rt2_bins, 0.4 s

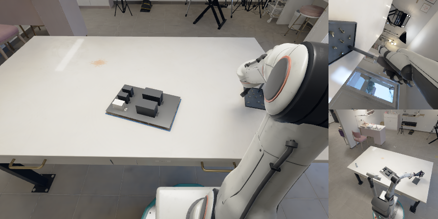R 619 -411 147, -3 -97 -25, 100 -4 3, 0, tips 92 136 113, 30 53 108, 8 47 85, -16 50 86, -40 55 71. Base. Head 0 50. Camera 18 156 592, 64 0 -77, 0 -100 0

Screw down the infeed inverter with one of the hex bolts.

0 121 123 127 128 128 97 255 128 128 128 128 128 128 128 128 128 128 128 128 128 128 128 128 128 128 128 128
